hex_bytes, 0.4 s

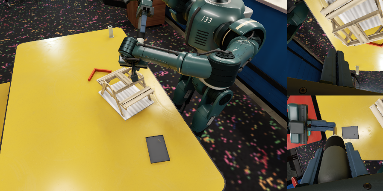R -10 403 820, -11 71 -70, -24 66 71, 36. L -30 513 694, 8 81 57, -99 0 15, 2. Base. Camera 885, 0 70 71, 100 0 0

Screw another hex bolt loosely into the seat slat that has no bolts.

8058087FC801807290FFF7C87EC7FF800800800FFF800800800
